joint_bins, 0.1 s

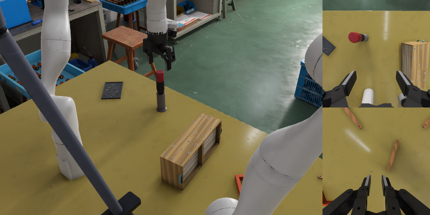R joints -44 21 -16 117 8 43 156, 362 -517 140, 0 0 -100, -73 -68 0, 26. L joints -32 28 -64 88 26 80 146, 475 263 299, 0 0 -100, 0 -100 0, 85. Camera -348 -544 945, 57 56 -60, 68 -73 -4

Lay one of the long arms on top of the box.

122 134 132 127 128 121 128 75 128 128 128 128 128 128 128 255
